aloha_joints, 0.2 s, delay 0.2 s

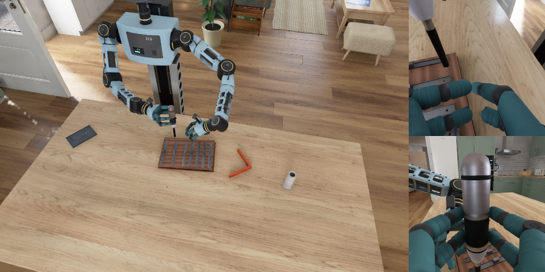R joints 35 -5 -53 75 97 -25 19, 482 262 203, 23 97 2, 97 -23 0, 25, tips 18 -21 131, 19 21 130, -19 21 130, -19 -21 130. L joints 51 67 -70 69 137 -84 -21, 439 328 77, -12 -81 -57, -99 15 0, 0, tips 1 0 132, 19 -13 105, -19 -13 106, -19 13 106. Torso joints 662. Base. Camera 1330 643 1166, -62 -15 -77, -23 97 -1
[0.896, 1.168, -1.225, 1.196, 2.386, -1.474, -0.371, 0.00, 0.001, 0.000, 0.132, 0.019, -0.013, 0.105, -0.019, -0.013, 0.106, -0.019, 0.013, 0.106, 0.604, -0.079, -0.927, 1.305, 1.698, -0.431, 0.340, 0.23, 0.018, -0.021, 0.131, 0.019, 0.021, 0.130, -0.019, 0.021, 0.130, -0.019, -0.021, 0.130, 0.662, 0.000, 0.000, 0.000]

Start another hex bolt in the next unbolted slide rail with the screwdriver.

[0.897, 1.170, -1.225, 1.205, 2.385, -1.469, -0.366, 0.00, 0.001, 0.000, 0.132, 0.019, -0.013, 0.105, -0.019, -0.013, 0.106, -0.019, 0.013, 0.106, 0.602, -0.073, -0.927, 1.313, 1.697, -0.431, 0.345, 0.09, 0.018, 0.000, 0.122, 0.018, -0.010, 0.115, -0.020, -0.010, 0.115, -0.019, 0.010, 0.115, 0.662, -0.002, 0.074, 0.000]
